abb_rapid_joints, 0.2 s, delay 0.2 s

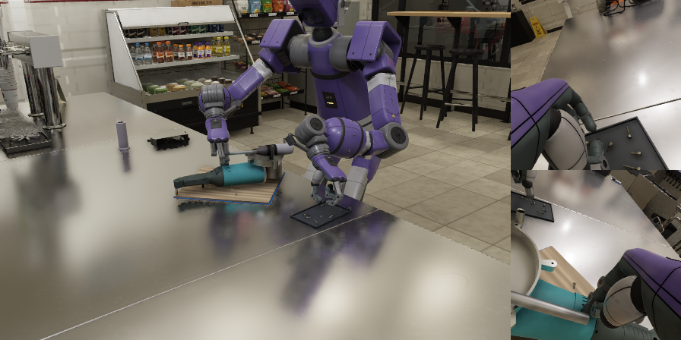R joints 74 27 -40 97 53 -74 -1, 568 -56 88, -1 7 -100, 71 70 4, 0, tips 15 51 121, 22 47 124, 7 51 124, -10 43 56. L joints 57 28 -28 99 -7 -106 107, 562 307 35, 32 1 -95, -9 -99 -4, 5, tips 17 -32 106, 18 -62 108, 6 -43 74, -10 -40 66. Torso joints 376. Base. Camera 1572 925 572, -72 -61 -34, -64 77 -2
T_ROB_R: MoveAbsJ [73.6,27.3,-39.9,96.6,52.9,-73.5,-1.2], vmax, fine, tool0;
T_ROB_R: g_MoveTo 0.0;
T_ROB_R: Set_thumb [15.1,50.6,121.2];
T_ROB_R: Set_index [22.5,46.6,124.0];
T_ROB_R: Set_middle [7.3,50.9,123.6];
T_ROB_R: Set_ring [-10.0,43.0,55.6];
T_ROB_L: MoveAbsJ [57.5,28.2,-28.1,98.8,-7.1,-106.4,107.1], vmax, fine, tool0;
T_ROB_L: g_MoveTo 5.3;
T_ROB_L: Set_thumb [17.3,-32.3,106.3];
T_ROB_L: Set_index [17.8,-62.0,108.0];
T_ROB_L: Set_middle [6.5,-43.2,73.8];
T_ROB_L: Set_ring [-9.8,-40.5,65.7];
Set_torso [376.1];
Set_base [0.0,0.0,0.0];

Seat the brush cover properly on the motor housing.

T_ROB_R: MoveAbsJ [73.0,27.8,-39.8,96.9,53.1,-73.4,-1.5], vmax, fine, tool0;
T_ROB_R: Set_thumb [16.8,56.1,118.6];
T_ROB_R: Set_index [21.3,41.1,121.9];
T_ROB_R: Set_middle [5.6,46.0,121.7];
T_ROB_R: Set_ring [-10.0,43.2,56.4];
T_ROB_L: MoveAbsJ [57.5,28.2,-28.2,98.7,-7.2,-106.3,107.1], vmax, fine, tool0;
T_ROB_L: g_MoveTo 5.0;
T_ROB_L: Set_thumb [17.2,-32.3,105.9];
T_ROB_L: Set_index [17.7,-61.4,107.5];
T_ROB_L: Set_middle [6.4,-43.1,73.8];
